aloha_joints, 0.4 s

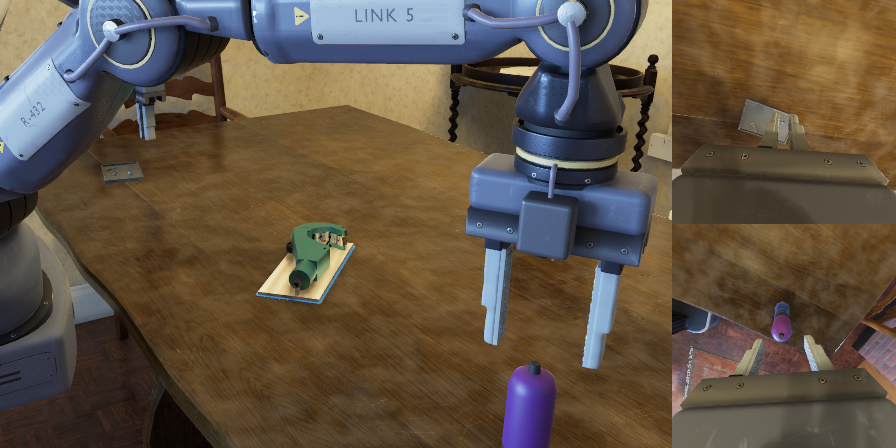R joints 50 38 -8 32 -7 94 -87, 362 -706 240, 0 -1 -100, 50 -86 0, 58. L joints 29 38 -6 70 -15 62 -22, 493 507 88, 0 -2 -100, 8 -100 2, 13. Torso joints 455. Base. Camera -16 -1023 511, 50 78 -37, 84 -54 1
[0.498, 0.671, -0.099, 1.217, -0.256, 1.082, -0.391, 0.12, 0.877, 0.658, -0.136, 0.557, -0.114, 1.639, -1.524, 0.53, 0.455, 0.000, 0.000, 0.000]

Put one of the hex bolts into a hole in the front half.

[0.551, 0.696, -0.082, 1.154, -0.259, 1.103, -0.515, 0.12, 0.877, 0.657, -0.136, 0.558, -0.114, 1.638, -1.523, 0.53, 0.455, 0.000, 0.000, 0.000]
